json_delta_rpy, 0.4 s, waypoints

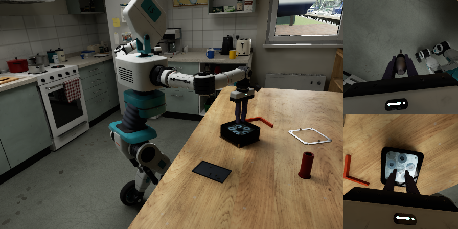R 320 -523 114, 0 0 -100, -99 13 0, 29. L 420 393 263, 1 -1 -100, -26 -97 1, 29. Base. Camera -659 -1225 650, 55 74 -39, 79 -61 -5

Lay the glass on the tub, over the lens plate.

{"right": {"position": {"x": 0.9, "y": -0.3, "z": 15.3}, "rotation": {"roll": 0.0, "pitch": 0.1, "yaw": 0.0}}, "left": {"position": {"x": -0.4, "y": -0.3, "z": 0.8}, "grip": 0.00}}
